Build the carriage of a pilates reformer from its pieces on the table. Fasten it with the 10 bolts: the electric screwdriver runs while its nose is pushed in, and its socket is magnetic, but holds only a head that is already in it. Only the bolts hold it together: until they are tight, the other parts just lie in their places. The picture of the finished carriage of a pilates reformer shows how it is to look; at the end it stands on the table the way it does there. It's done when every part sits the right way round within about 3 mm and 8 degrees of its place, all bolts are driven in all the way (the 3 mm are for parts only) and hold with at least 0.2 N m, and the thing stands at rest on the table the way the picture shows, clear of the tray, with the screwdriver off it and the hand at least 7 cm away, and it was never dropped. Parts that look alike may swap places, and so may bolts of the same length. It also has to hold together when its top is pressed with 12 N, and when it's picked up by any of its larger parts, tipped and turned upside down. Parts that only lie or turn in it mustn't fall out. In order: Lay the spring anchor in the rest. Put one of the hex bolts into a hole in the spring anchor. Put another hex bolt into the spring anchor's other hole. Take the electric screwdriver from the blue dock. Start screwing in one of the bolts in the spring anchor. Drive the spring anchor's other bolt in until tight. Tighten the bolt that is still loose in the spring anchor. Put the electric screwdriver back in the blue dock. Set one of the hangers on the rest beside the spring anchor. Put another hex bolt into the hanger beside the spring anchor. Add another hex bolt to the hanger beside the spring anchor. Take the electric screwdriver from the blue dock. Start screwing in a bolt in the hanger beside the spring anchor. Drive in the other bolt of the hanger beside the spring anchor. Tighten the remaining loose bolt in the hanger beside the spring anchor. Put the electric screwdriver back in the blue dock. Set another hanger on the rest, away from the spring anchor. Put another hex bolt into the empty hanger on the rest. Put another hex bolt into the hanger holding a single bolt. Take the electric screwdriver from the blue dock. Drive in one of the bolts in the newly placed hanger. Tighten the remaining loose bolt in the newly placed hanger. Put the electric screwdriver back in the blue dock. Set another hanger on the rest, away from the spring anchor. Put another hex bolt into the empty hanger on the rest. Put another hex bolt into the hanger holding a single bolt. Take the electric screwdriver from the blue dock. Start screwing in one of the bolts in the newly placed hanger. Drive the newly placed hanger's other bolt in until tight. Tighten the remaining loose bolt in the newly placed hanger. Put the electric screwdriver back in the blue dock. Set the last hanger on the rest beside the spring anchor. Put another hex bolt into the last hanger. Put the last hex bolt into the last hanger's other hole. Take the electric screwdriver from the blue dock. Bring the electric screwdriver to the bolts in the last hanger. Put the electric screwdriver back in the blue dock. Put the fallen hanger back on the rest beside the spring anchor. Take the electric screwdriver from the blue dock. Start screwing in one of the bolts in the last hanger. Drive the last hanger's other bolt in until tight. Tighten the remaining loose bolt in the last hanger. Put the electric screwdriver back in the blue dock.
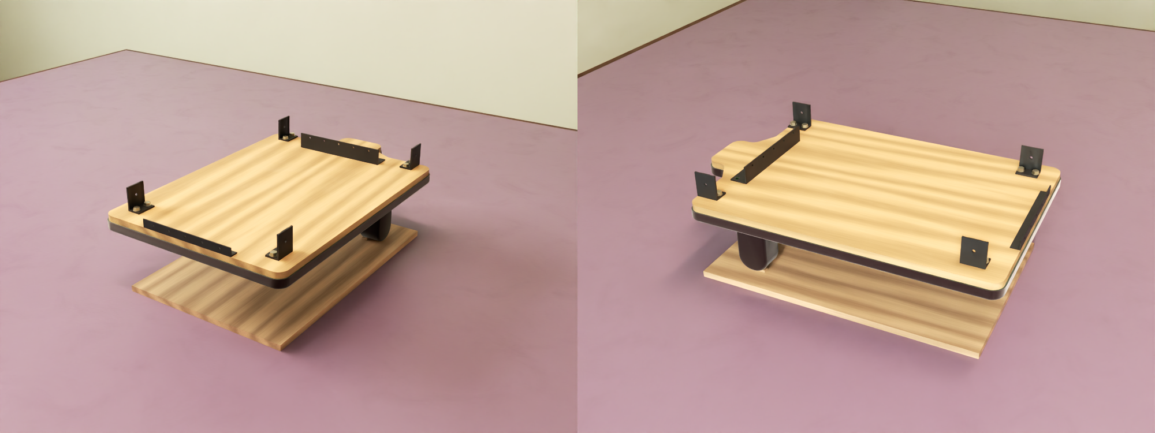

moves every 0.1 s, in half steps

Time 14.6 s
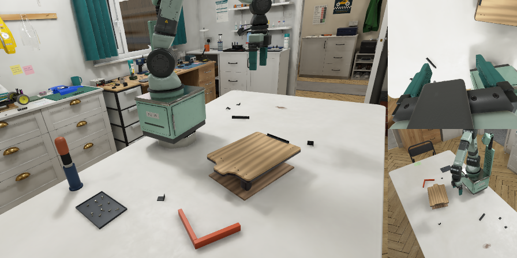C525 R563550503500600500440500420094e493449506

hold
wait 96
R499512514500494500500
R499528534500484500500
R497544554500474500500
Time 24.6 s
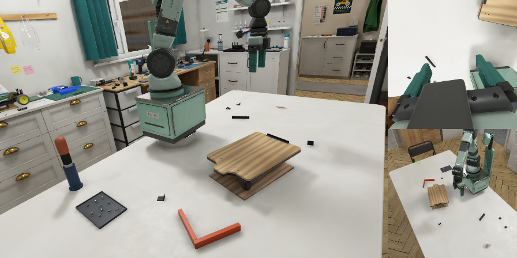C525 R563552507500600500444500417094e494449507

R493556570500466500500
R493562576500462500500
R493566578500462500500
R495566576500464500500
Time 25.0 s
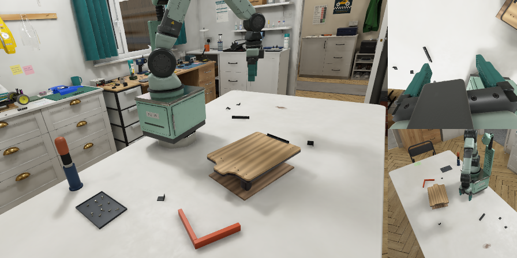C525 R562565522500600500468500405094e502452511

R493564574500464500500
R495562576502462500500
R499558574502464498500
R501560576500464498500
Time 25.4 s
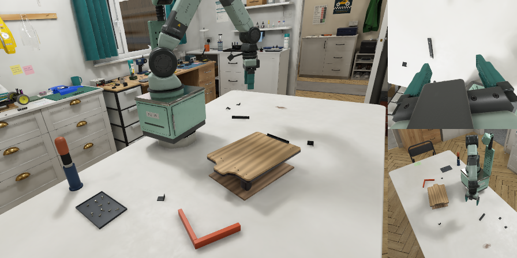C525 R561580539500600500497500400094e512458517

R497564576500462500500
R495564574500462500500
R497562574500464500500
R497558572500468500500
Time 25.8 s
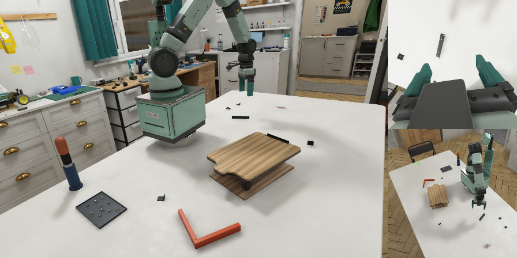C525 R561591553500600500521500402094e521467526

R495558568500468500500
R497548552502476498500
R497536534502484498500
R498520518500492500500
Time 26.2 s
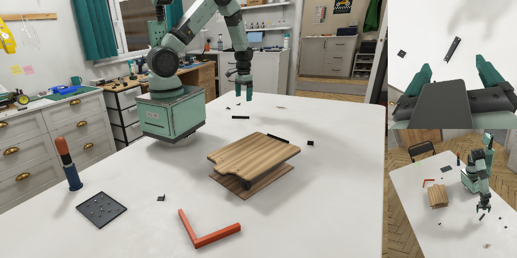C525 R560602565500600500539500408094e527475534

R499508506500496500500
hold
hold
hold
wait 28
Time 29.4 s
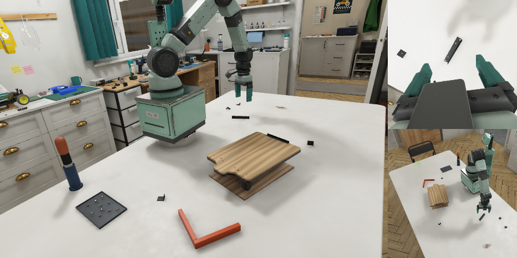C525 R560603565500600500540500408094e528476535

R498508500500508500500
R496518498500518500500
R492528497500528500500
R492534495500534500460
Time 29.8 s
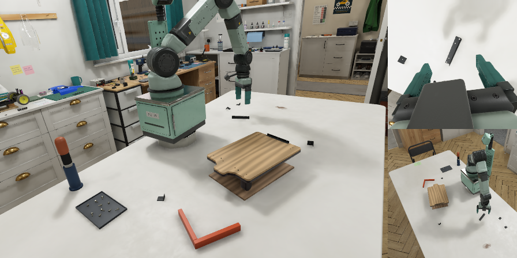C525 R559607565500600500525500403094e528477537

R490540495500538500460
R490542495500538500460
R490544495500538500460
R492544495500538500460
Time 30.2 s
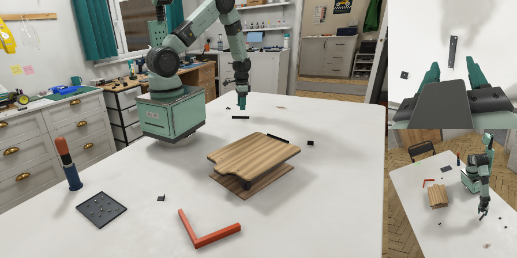C525 R557616564500600500498500400049e530483543

R493542493500536500460
R493542493500534500474
R492536495500528500500
R494530499500518500500
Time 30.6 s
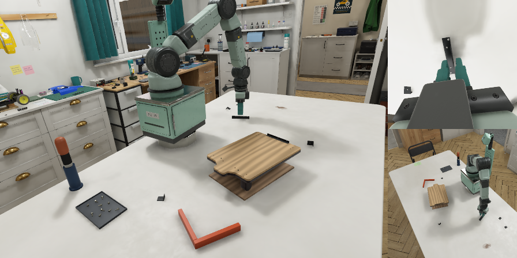C525 R556624563500600500475500403016e532489547

R498520500
R500508498500502500500
hold
hold
hold
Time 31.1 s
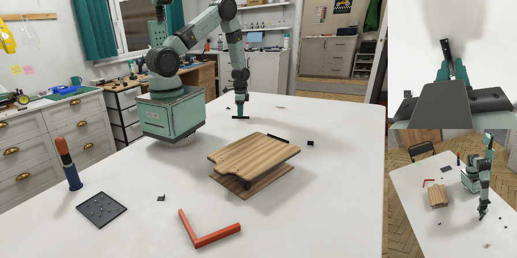C525 R556626563500600500473500404016e533491548

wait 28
R500502500
R500506500
R500512500
R502512500
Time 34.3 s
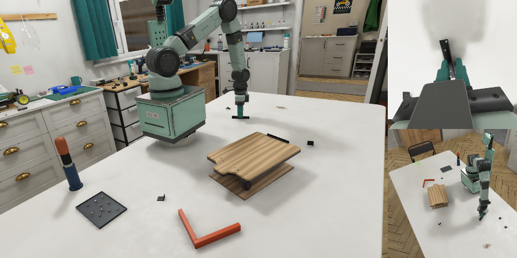C525 R555628563499600500473500404016e533492548

R502510500
R502508500
R500506500
R500502500500500500484
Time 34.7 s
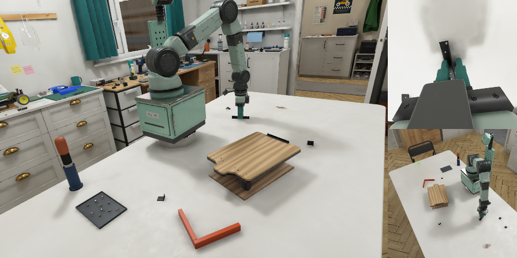C525 R556629563500600500473500404016e534493548

hold
hold
hold
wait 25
R499490492500496500500
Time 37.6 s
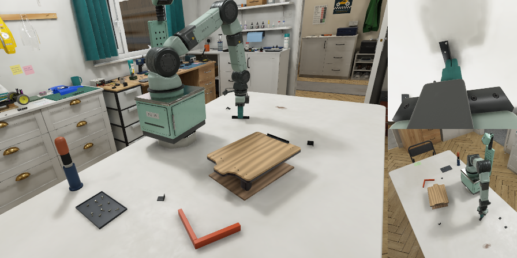C525 R556629563500600500473500404000e534493548

R494472475500488500500
R490460453500476500500
R486460434500468500500
R483466424500464500500
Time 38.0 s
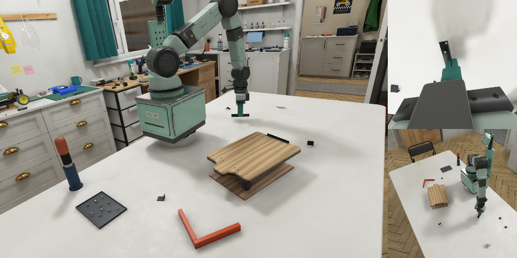C525 R554623554500600500488500401000e533486541

R483470422500462500500
R485474426500462500500
R485476426500462500500
R485478424500462502500
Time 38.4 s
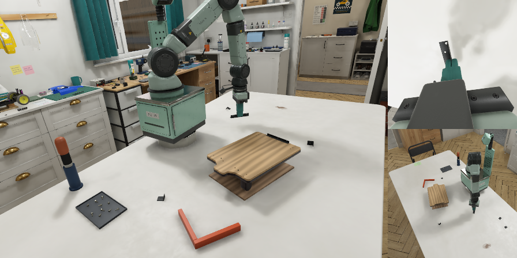C525 R550617538500600500516500401000e533479528

R486478420500462502500
R485480422500464500500
R485480422498462500500
R485480424498462500500
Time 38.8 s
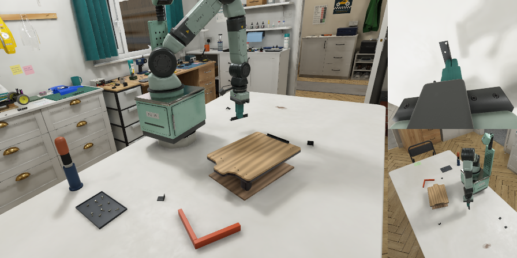C525 R547612522500600500543500410000e531474515

R485480422500462500500
R483482424500464500500
R481482422500462500500
R483484424500462500500
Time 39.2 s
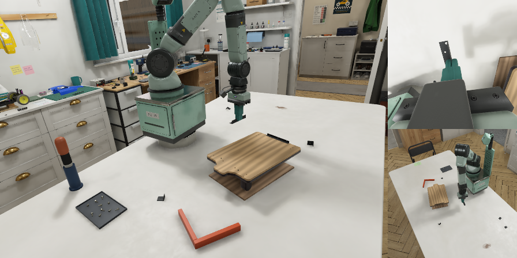C525 R543608506500600500566500425000e527470500

R485484422498462500500
R487486426498464500500
R485486424500462502500
R485488422500462502500
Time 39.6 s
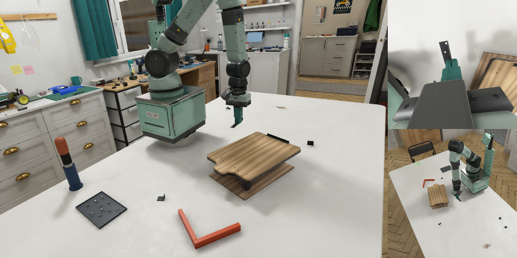C525 R540606491500600500582500443000e521467484

R485488422500462500500
R485488422500462500500
R487488422500462500500
R485490422500462500500
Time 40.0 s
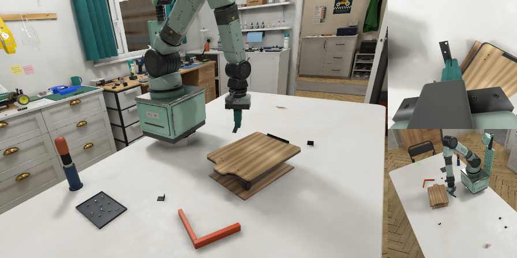C525 R536603473500600500596500471000e510467467

R483490424500462500500
R483490426500462500500
R485490426500462500500
R485492426500462500500
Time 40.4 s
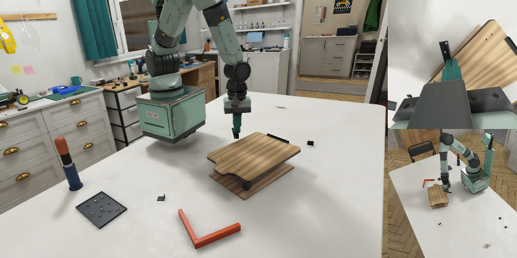C525 R533601457500600500600500499000e497469454

R485494424500462500500
R485496424500462500500
R485498422498462500500
R485500424498462498500
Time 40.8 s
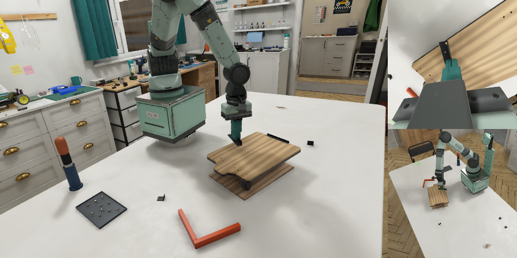C525 R529600441500600500597500526000e485472444

R485500424500462500500
R487504428500464500500
R488510433500466500500
R491514445500472500500
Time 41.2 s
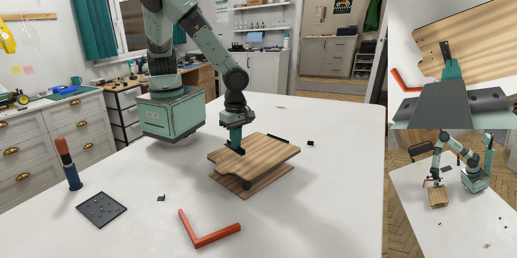C525 R526601426500600500586500551000e475479436

R494518461500482500500
R496516480498490500500
R499510492
hold
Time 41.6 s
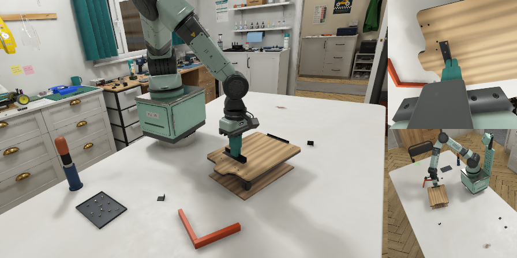C525 R525604421500600499581500558000e474482433

R500500500500500500500
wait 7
R498500500
R494506497
R491510493
R485516491502500498500
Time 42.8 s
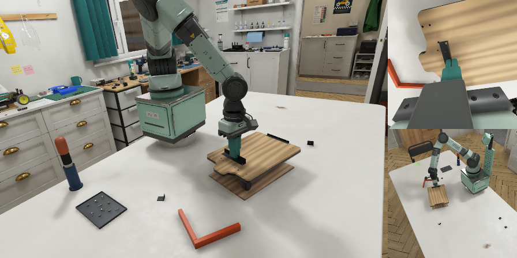C525 R524604420500600499581500558000e473483432

R483516490
R487514493500500500500
R493510493
R494508495
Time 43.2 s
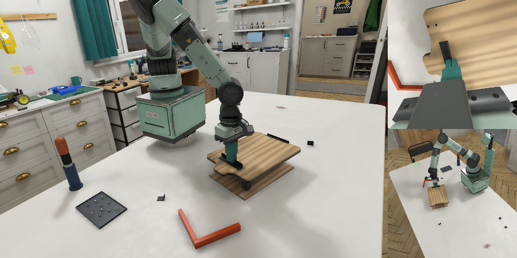C525 R521608419501600500581500558000e472485431

hold
R496506498
R498504500500500500516
hold
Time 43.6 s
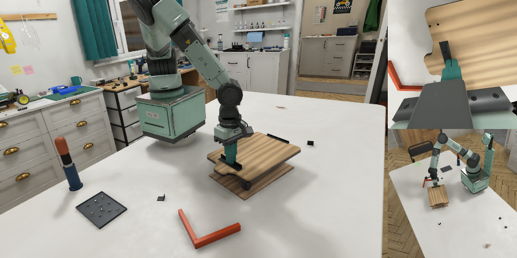C525 R521608418501600500581500558000e472485431

hold
hold
R502498500
R502490500
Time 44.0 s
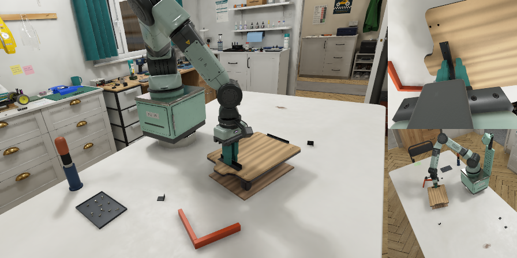C525 R520608418500600500581500558016e472485431

R500480500
R498470500
R500464500
R500476500
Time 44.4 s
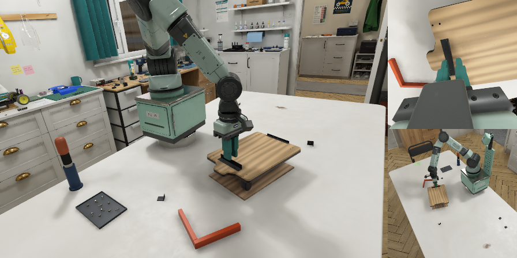C525 R520603418500600500581500558016e469482433

hold
R502500500
hold
Re523484514
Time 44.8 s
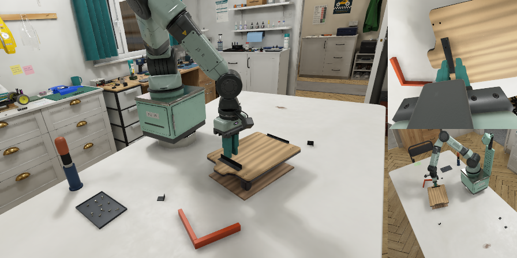C525 R521602418500600500581500558016e469481433

hold
hold
R498500500
hold
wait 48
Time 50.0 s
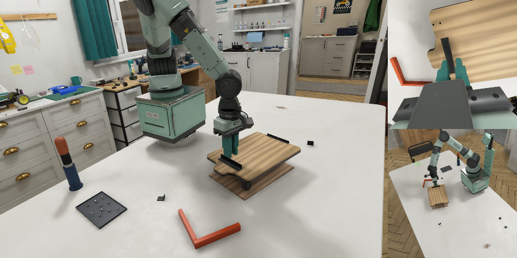C525 R521602418500600500581500558016e472479435

R492500497500508500500
R482498496500518500500
R473496493500530500500
R467496493500536500496
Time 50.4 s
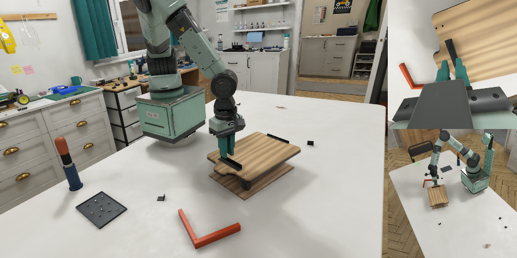C525 R516601417500600500589500545016e471478436

R463498492500538500500
R463498492500538500500
R463496490500538500500
R463496490500538500500
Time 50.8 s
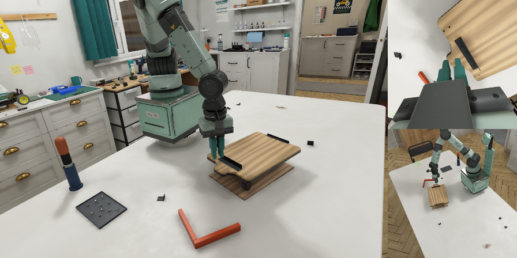C525 R508600416501600500598499518012e468475438

R463496492500538500500
R465494493500538500500
R463496492500540500500
R463498492500538500500
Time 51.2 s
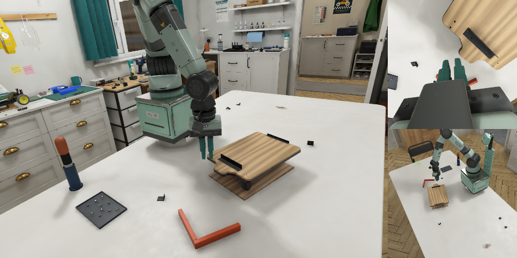C525 R502600414501600500600499493012e465472440

R465498493500538500500
R465498493500538502500
R463498492500538502500
R465498493500538500500
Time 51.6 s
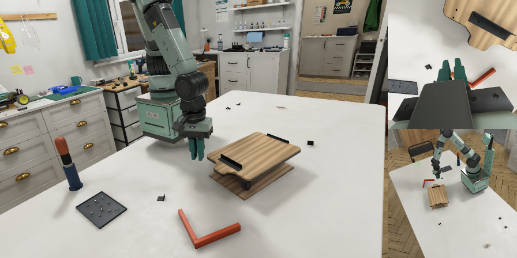C525 R493599413500600499593500463012e463471442

R463498490500538500500
R463498490500538500500
R463498492500538500500
R463498492500538500500
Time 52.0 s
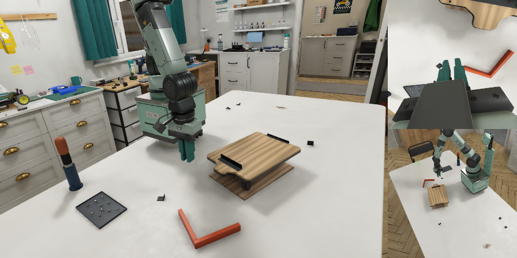C525 R485599411500600499579499439012e461469444

R463498490500538500500
R463498490500540500500
R465498493500538500500
R463498492500538500500
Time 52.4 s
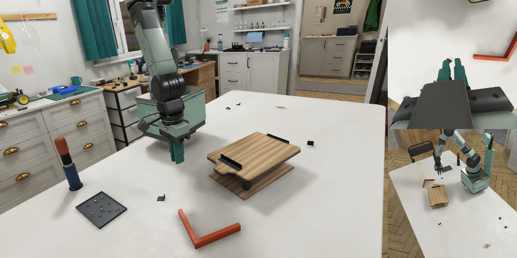C525 R477598409500600499558499419012e458469445

R463498492500538500500
R463498492500538500500
R463496492500538500500
R461496490502538500500
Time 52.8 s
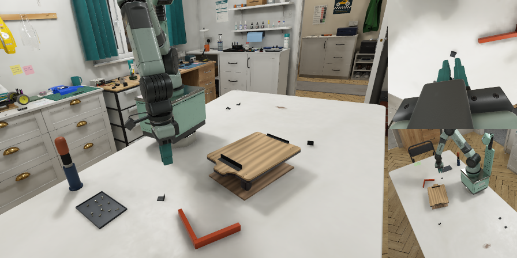C525 R469598408500600499534499406012e455468446

R463498492502538500500
R462498494500540500500
R465496493500538500500
R465496491500538500500
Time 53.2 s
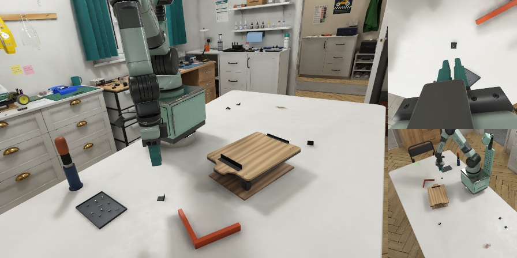C525 R461597406500600500506500400012e452468446

R465498491500538500500
R465498491500538500500
R463496492500538500500
R463496492500538500500
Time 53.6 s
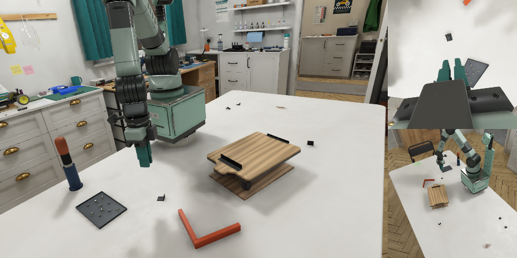C525 R454597405501600500478500402012e450468447

R463498492500538500500
R461500492500538500500
R461500492500538500500
R463500492500540500500
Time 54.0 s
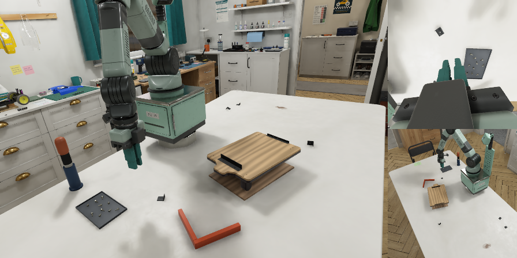C525 R446596403501600500452500412012e448468447

R463498492500540500500
R463496492500538502500
R463496492500538502500
R465498491500538500500
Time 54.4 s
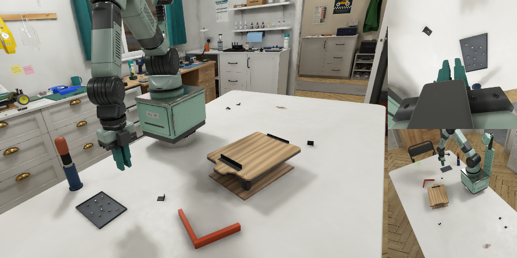C525 R438596402500600499429499430012e446469447

R463498490500538500500
R463498492500538500500
R465498493500538500500
R465498493500538500500
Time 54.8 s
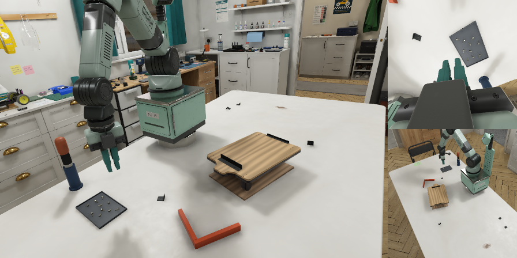C525 R430595400500600500412500452012e444470446

R463498490500538500500
R463500490500538500500
R463500490500538500500
R465500493500538500500
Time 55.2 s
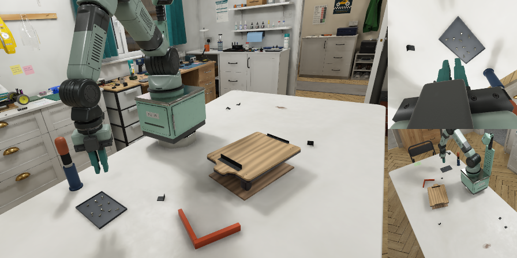C525 R422595398500600500402500479012e443472445

R463500492500540500500
R465502493500538500500
R467502493500536500500
R469502493500532500500
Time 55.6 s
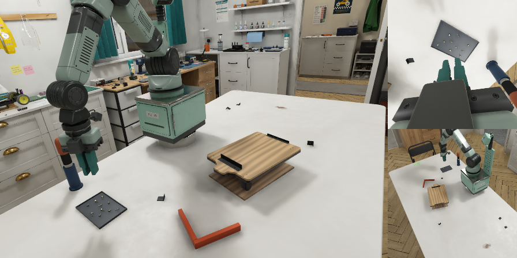C525 R415595397500600500400500506012e441474443

R476502494500524500500
R484504496500518500500
R490502499
R496500500
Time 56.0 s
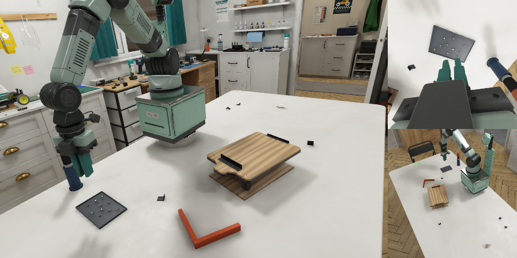C525 R412596396500600500401500517012e440476442

hold
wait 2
R500500500500502500500
hold
hold
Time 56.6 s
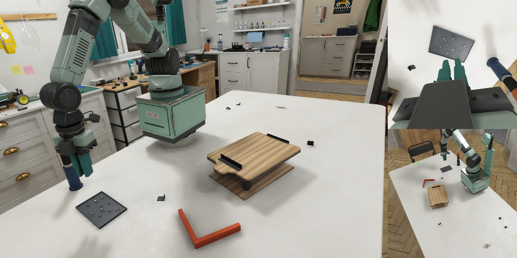C525 R412596396500600500402500517012e440475442

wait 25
R502502500498502500500
R506510499496510502500
R508518497492518503500
R513524495488526503500
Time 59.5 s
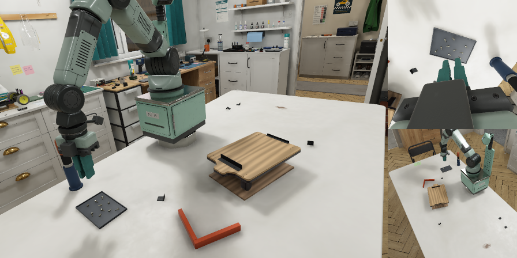C525 R413598396499600497403500524012e441476441

R515528495486532503500
R516532496485534505500
R516532496487536507500
R516532498487536507500
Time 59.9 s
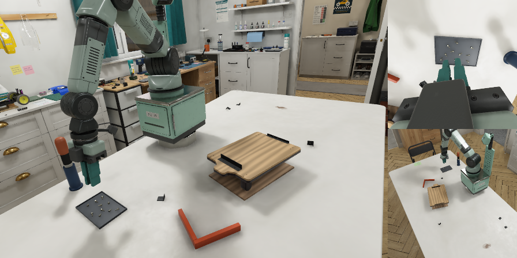C525 R416604395494599488412500547012e444477439

R518532498487534509500
R518534498487534509500
R516534496489534509500
R514534497489534511500
